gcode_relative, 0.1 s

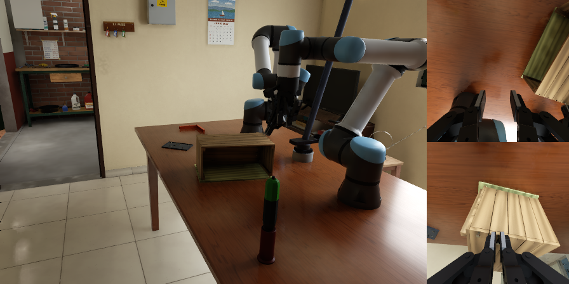R 231 37 185, 46 -6 -89, -1 100 -8, 6. L 330 281 301, -1 0 -100, 15 -99 0, 39. Camera 963 1176 561, -36 -88 -31, -93 37 2

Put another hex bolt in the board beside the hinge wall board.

T1 G91 G1 X0.5 Y0.4 Z-1.0 A0.0 B0.0 C0.0 S0.0
